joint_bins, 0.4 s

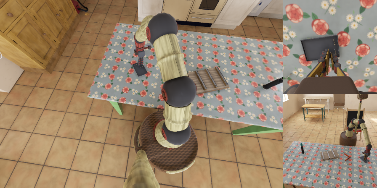R joints 3 32 28 76 0 44 -93, 684 -33 802, 1 0 -100, 100 1 1, 6. Torso joints 154. Base. Camera 36 172 1622, 38 -13 -92, -31 -95 0

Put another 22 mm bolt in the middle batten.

133 111 126 139 128 136 138 0 128 128 128 128
